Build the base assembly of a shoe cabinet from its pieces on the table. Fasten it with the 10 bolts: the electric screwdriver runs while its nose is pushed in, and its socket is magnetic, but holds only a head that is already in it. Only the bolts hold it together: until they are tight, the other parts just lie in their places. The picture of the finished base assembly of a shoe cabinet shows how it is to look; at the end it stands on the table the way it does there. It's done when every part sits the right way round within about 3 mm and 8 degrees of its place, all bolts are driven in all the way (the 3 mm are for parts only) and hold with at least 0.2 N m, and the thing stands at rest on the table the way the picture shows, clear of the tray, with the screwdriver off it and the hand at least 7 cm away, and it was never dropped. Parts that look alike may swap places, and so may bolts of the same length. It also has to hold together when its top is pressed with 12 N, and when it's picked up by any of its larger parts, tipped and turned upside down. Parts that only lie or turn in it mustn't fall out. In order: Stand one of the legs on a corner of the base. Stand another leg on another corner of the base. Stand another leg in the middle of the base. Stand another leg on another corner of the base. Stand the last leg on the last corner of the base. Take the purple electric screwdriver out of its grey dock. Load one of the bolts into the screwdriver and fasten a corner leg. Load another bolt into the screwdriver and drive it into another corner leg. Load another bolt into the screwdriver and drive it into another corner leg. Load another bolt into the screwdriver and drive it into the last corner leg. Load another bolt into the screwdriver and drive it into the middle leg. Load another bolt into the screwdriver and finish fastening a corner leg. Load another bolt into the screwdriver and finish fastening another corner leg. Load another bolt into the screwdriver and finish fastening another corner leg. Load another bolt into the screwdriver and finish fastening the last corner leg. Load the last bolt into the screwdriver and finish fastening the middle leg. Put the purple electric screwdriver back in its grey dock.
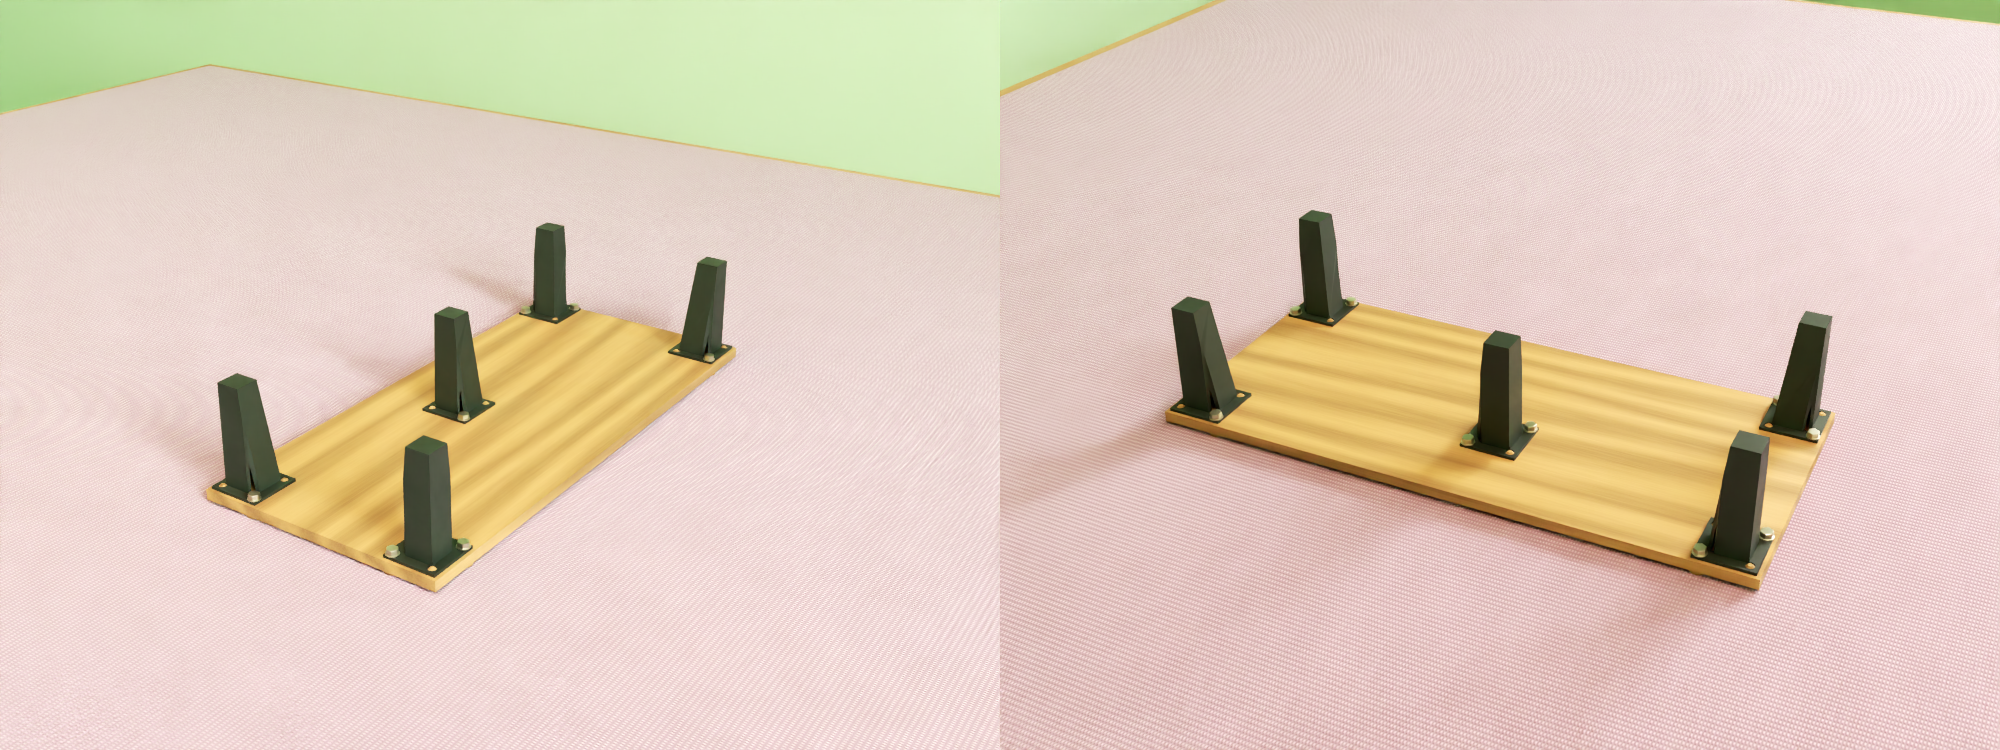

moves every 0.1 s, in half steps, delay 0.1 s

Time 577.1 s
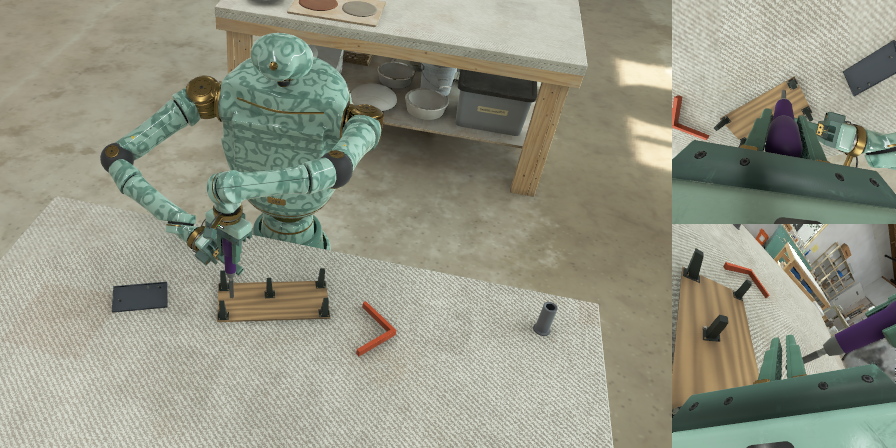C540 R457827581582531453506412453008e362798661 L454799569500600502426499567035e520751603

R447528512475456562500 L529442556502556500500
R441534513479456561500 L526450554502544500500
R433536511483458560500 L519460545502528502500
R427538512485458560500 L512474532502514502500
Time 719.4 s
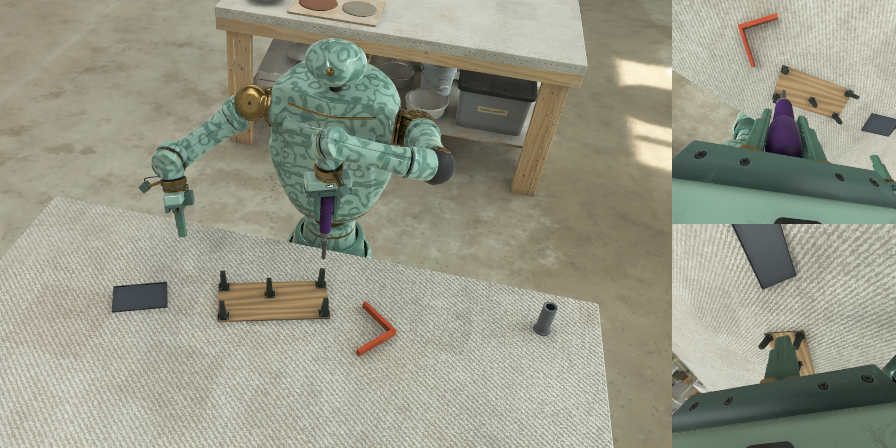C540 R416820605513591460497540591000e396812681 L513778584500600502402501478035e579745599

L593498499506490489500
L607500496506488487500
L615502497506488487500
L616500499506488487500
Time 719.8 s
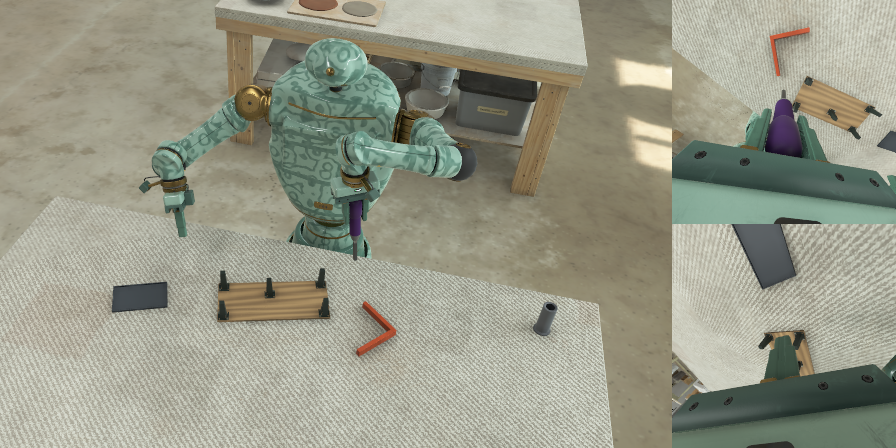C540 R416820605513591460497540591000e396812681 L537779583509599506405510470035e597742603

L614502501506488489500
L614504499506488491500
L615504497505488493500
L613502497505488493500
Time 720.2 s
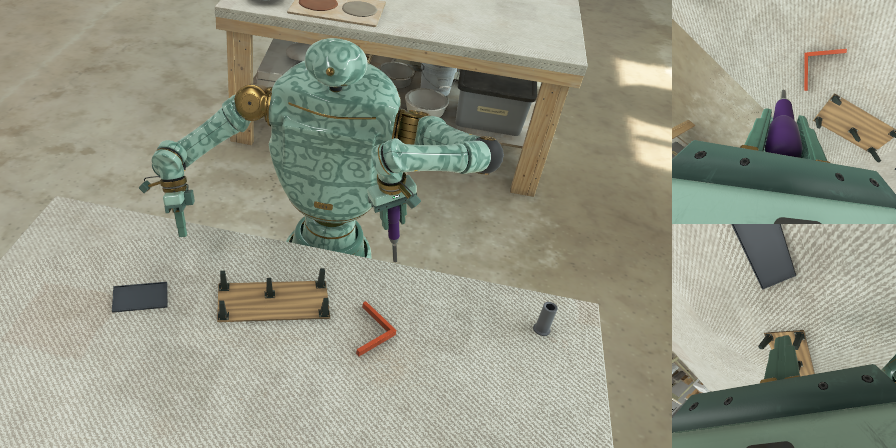C540 R416820605513591460497540591000e396812681 L558780582514598511408517464035e610741609

L613502497503488495500
L614504499501486496500
L612506500502486498500
L609506498502488500500
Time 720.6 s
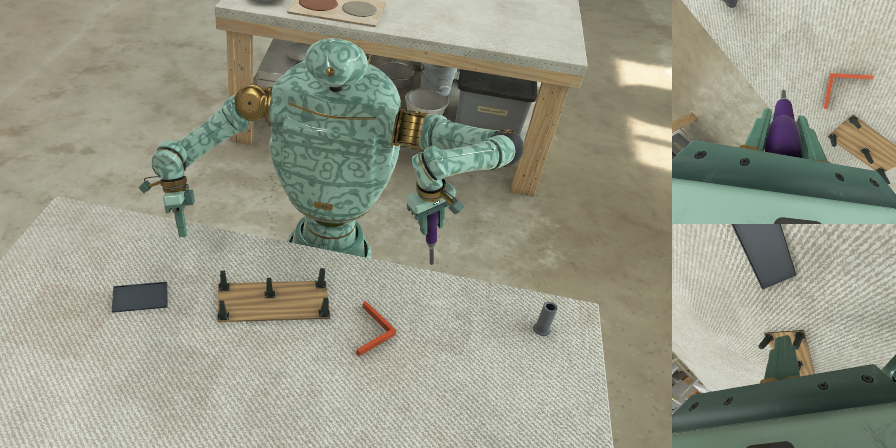C540 R416820605513591460497540591000e396812681 L585782581515598515413520454035e629743622

L611506498500488500500
L611506498498488500500
L611506496498488502500
L611510494496488503500
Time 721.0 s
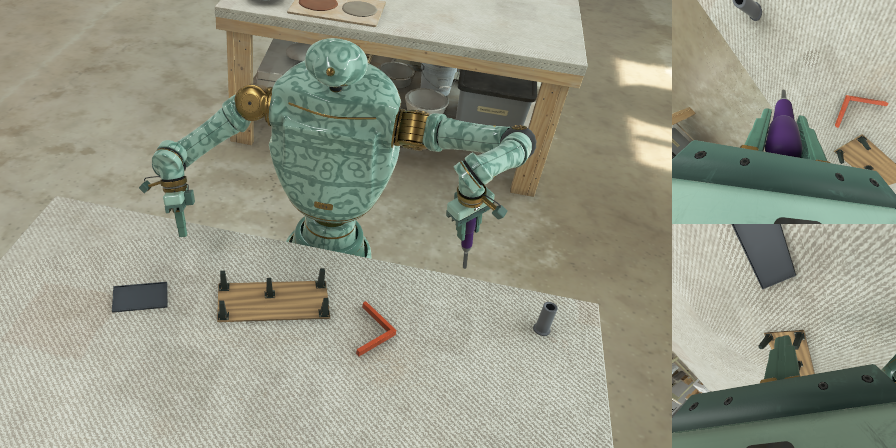C540 R416820605513591460497540591000e396812681 L609784581512598516417518447035e639746632

L611512494494486503500
L608512492492486503500
L604510493493488505500
L604510493491488506500
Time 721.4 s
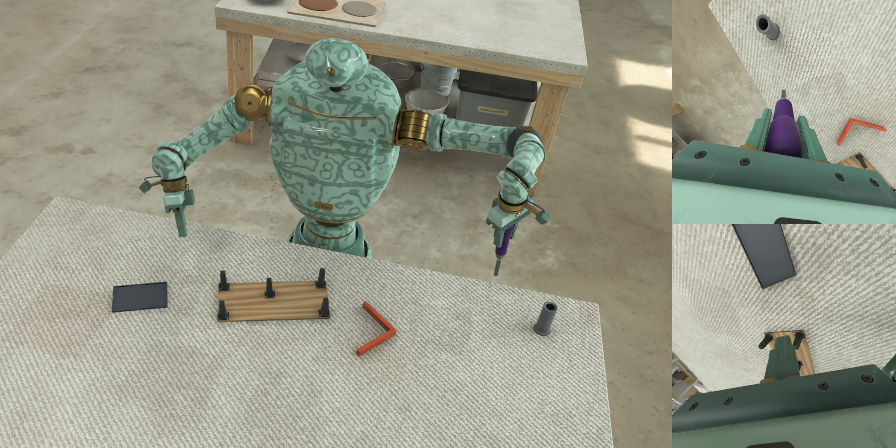C540 R416820605513591460497540591000e396812681 L629787579507599513422514439035e644751639

L606512492489486506500
L608512492489486506500
L602512491489488506500
L590512491489490504500
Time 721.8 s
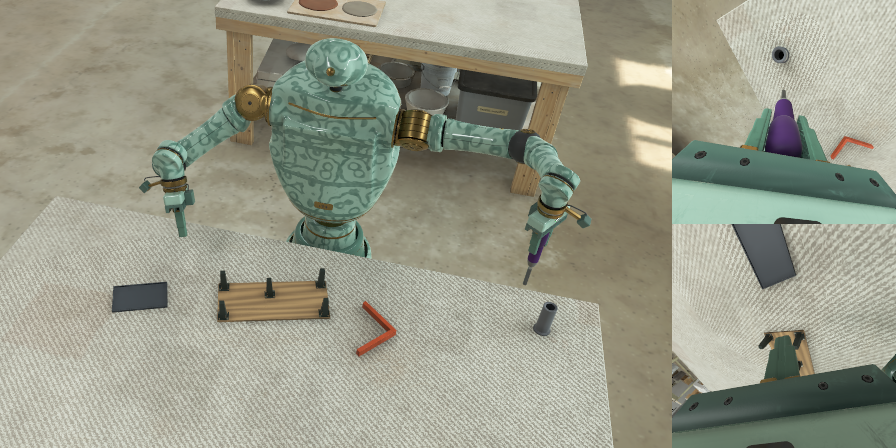C540 R416820605513591460497540591000e396812681 L654790577499600505428503430035e647756644

L566508494490492502500
L542502498492494501500
L522498500
hold
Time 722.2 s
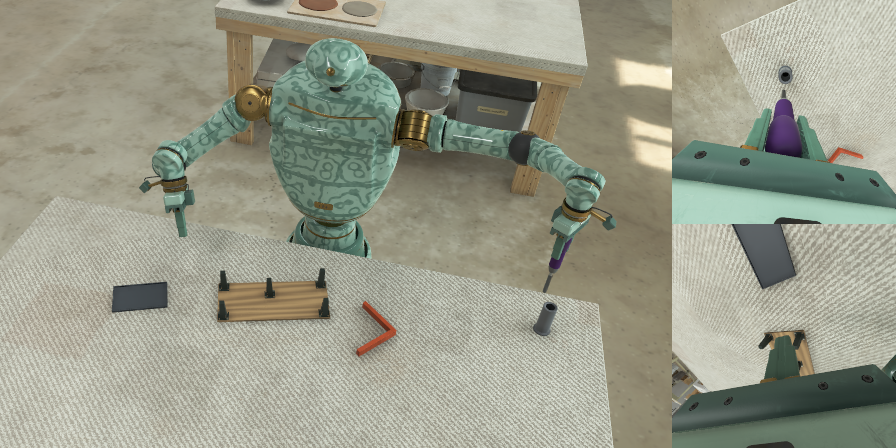C540 R416820605513591460497540591000e396812681 L664792576498600500431498427035e648757644

hold
hold
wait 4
L502500500
L506502497
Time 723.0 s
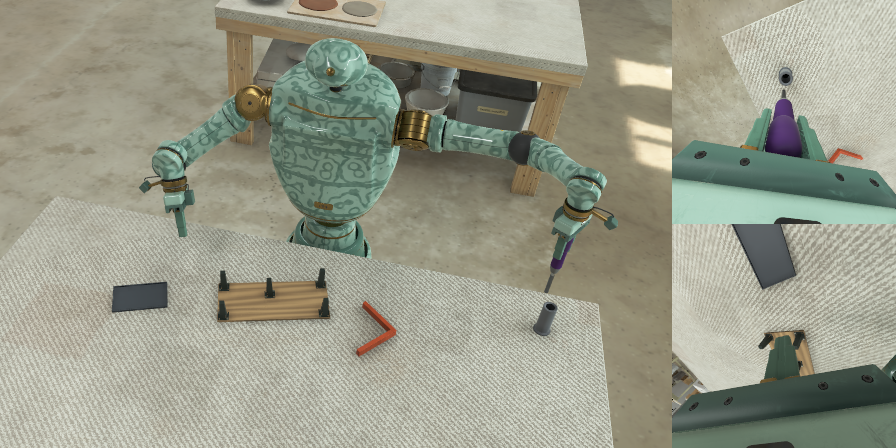C540 R416820605513591460497540591000e396812681 L665792576498600499431498427035e648757644

L513510492
L517520485
L517532483
L516548485
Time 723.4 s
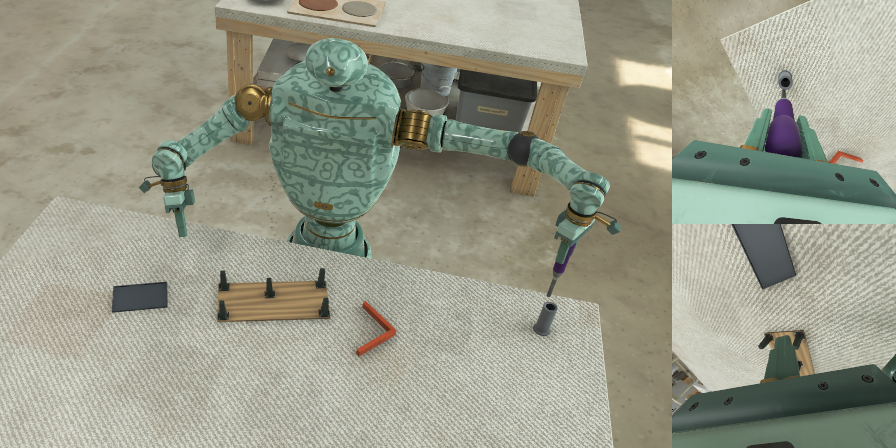C540 R416820605513591460497540591000e396812681 L668796573498600500431498427035e646757641

L512562490
L506574497
L500572502
L501560504
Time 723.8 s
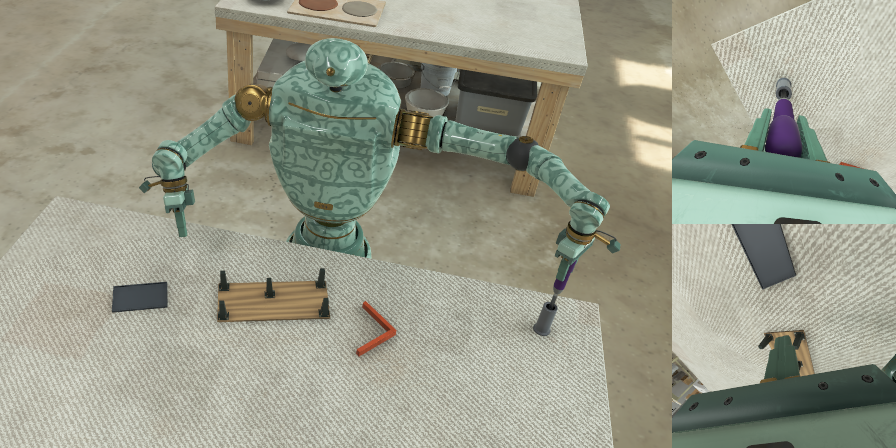C540 R416820605513591460497540591000e396812681 L670810571498600500431498427035e646761640

L501548504
L498536502
L498524502
L498516502
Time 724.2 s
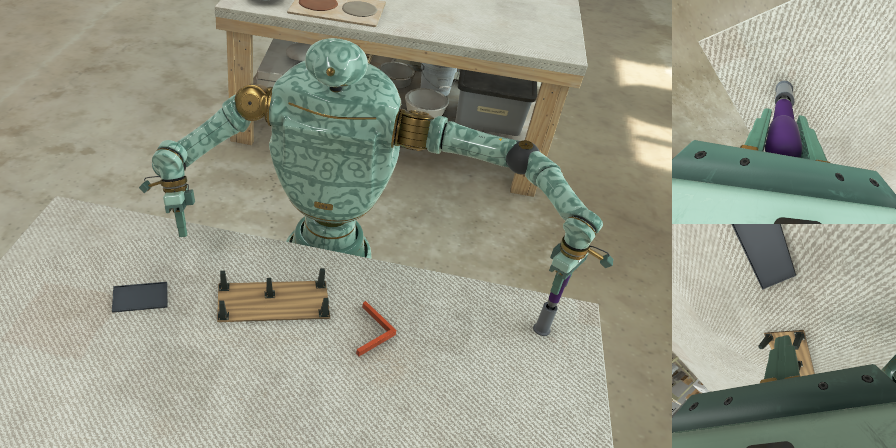C540 R416820605513591460497540591000e396812681 L670820572498600499431498427035e647764641

L500510500
L500506500
hold
hold
